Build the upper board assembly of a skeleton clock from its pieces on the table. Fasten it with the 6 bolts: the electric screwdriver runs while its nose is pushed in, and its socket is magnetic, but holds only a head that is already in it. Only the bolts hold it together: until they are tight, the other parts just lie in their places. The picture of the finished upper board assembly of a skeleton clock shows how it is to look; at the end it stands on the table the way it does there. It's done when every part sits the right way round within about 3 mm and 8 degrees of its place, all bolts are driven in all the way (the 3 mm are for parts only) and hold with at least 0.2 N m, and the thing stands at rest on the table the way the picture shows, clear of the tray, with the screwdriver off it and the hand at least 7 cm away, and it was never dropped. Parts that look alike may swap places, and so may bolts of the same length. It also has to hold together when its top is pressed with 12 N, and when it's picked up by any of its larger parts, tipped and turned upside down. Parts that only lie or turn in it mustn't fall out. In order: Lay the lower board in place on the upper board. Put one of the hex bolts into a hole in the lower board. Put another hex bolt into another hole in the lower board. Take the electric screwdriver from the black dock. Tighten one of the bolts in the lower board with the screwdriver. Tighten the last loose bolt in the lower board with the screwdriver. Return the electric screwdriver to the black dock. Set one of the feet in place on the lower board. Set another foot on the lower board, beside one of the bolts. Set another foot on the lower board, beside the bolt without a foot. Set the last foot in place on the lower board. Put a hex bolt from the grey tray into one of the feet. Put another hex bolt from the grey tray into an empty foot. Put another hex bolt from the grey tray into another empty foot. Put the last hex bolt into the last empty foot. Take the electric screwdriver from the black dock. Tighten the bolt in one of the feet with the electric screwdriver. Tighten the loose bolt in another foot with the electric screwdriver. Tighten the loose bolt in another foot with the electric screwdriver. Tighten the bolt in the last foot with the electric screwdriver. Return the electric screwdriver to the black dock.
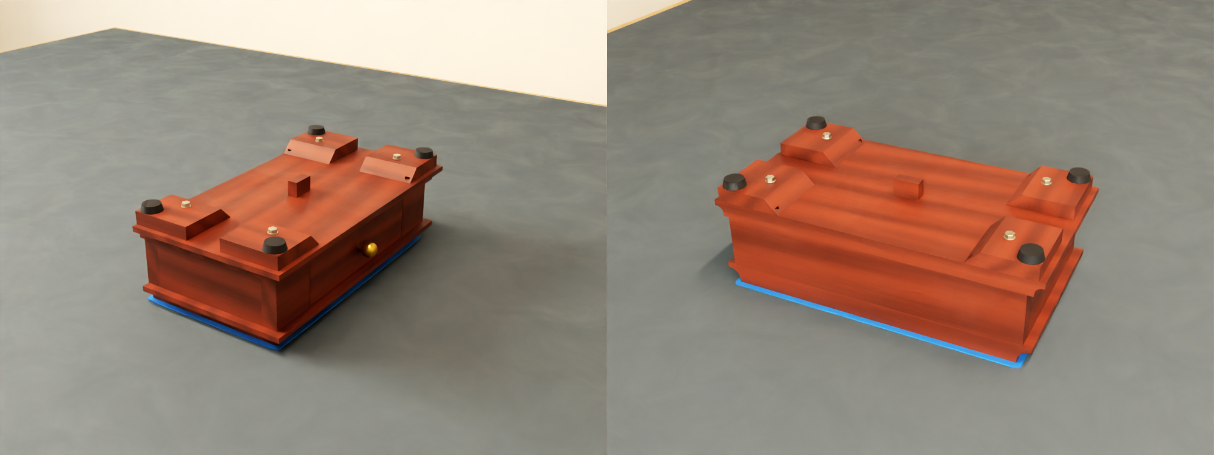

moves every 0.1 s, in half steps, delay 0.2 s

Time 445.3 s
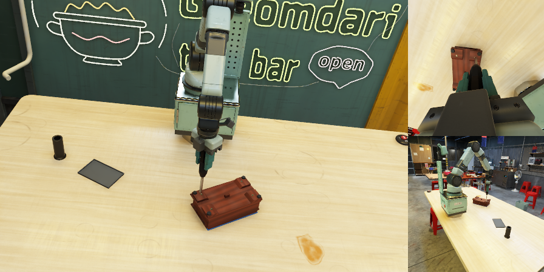C538 R522735517501600500429501571030e524620574

R404476543500514500500
R399484547500514500500
R404488543502514500500
R398492543502514500500
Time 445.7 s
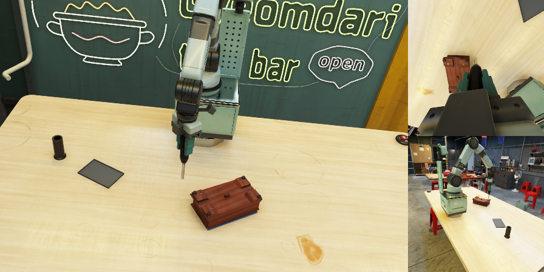C538 R504728524501600499436501577030e517614583

R398496543500514500500
R398496543500514502500
R402494541500514502500
R402492543500514500500
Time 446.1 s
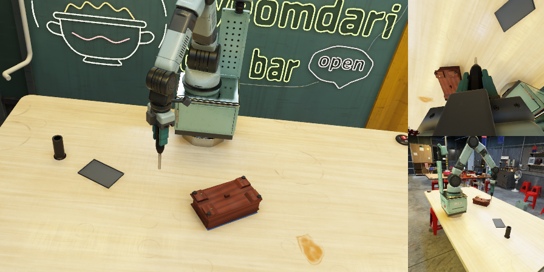C538 R483727533501600500444501583030e510612587

R404494543500514500500
R406494544500514500500
R404494543500514500500
R400494543500514502500
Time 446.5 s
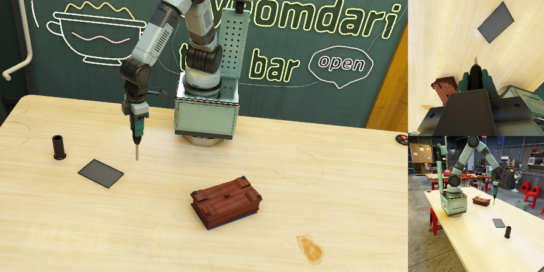C538 R462726542501600500453501588029e502613589

R400498543502514502500
R398500543502514500500
R397498545500514500500
R399494545500514502500
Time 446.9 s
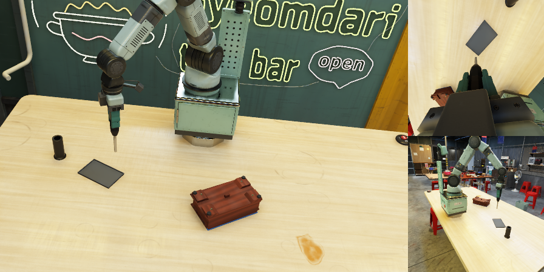C538 R441725550501600500462500593029e493615590

R399492545500514502500
R402494543500514500500
R404496541500514500500
R402498541500514500500
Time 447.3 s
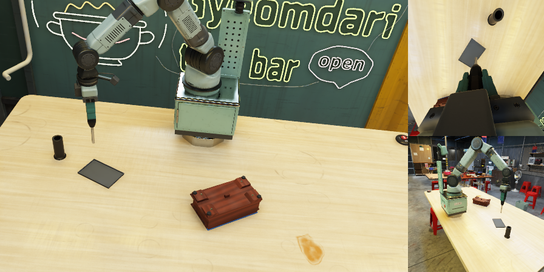C538 R420724559501600500472500596029e482619589

R400498543500514500500
R402496543500514502500
R406506542500514502500
R416524536500512500500
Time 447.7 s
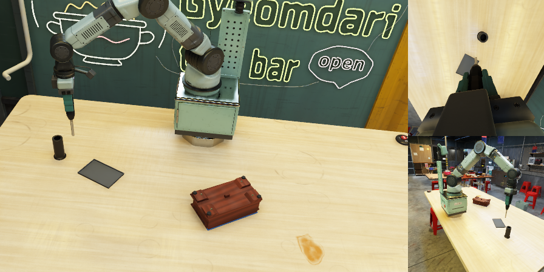C538 R399724568501600500482501598029e470627590

R442546523500508500500
R473560510500504502500
R492570501
R500570498
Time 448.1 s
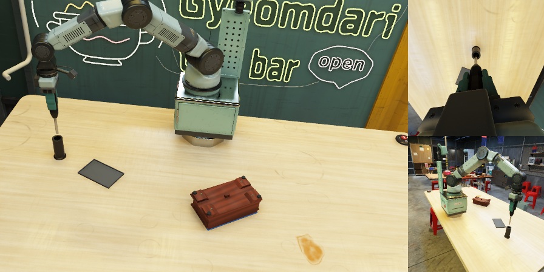C538 R384730574501600499489501599029e457637591

R500566498
R500566500
R500552502
R500538502
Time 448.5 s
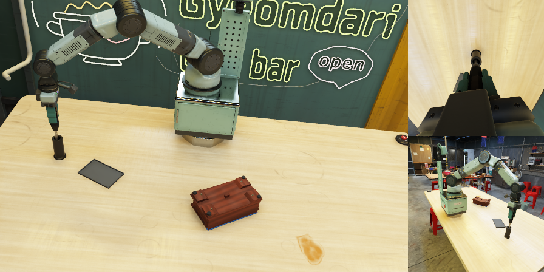C538 R384745574500600499490501599029e453644589

R500518500
R500506500
hold
hold
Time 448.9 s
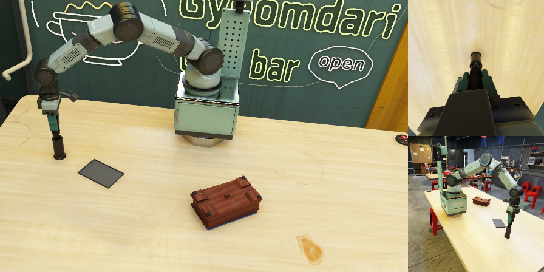C538 R384752574500600499490501599029e450648589

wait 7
R500500500
R502502500
R502502500
R502504498
R500504498
R500504500
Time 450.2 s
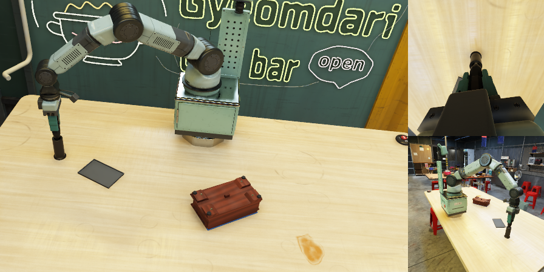C538 R384753574500600499490501599029e450649588

R498504500
R500506500
R500506500
R500504500
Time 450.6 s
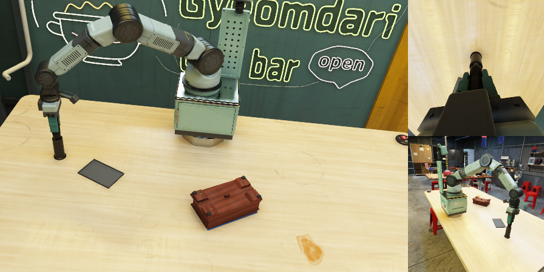C538 R384754574500600499490501599029e450649588

R500504500
R500504500
hold
R500502500
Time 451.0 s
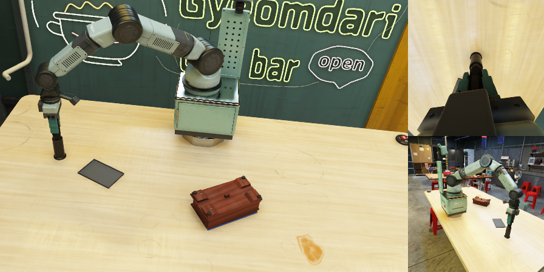C538 R384756574500600499490501599029e450650588

R500504500
R500504500
R500498500
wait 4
R500498500500500500521
R500500500
hold
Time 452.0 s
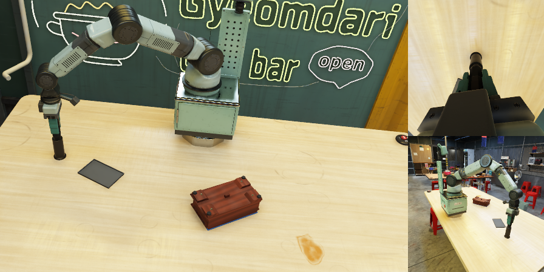C538 R384756574500600499490501599029e449650588

hold
hold
hold
hold
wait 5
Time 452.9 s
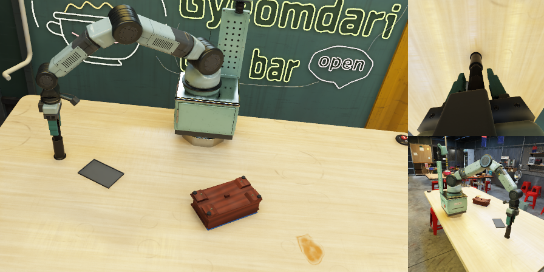C538 R384756574500600499490501599050e449650588

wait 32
R500498500
R500488500
R500474500
R500452500
R500436500
R500428502
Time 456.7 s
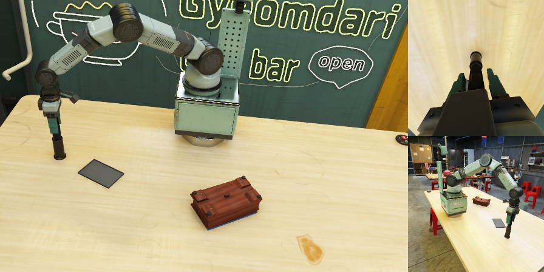C538 R384752574500600499490501599050e450649588

R498430502
R498436502502500498500
R500450500
R500466498
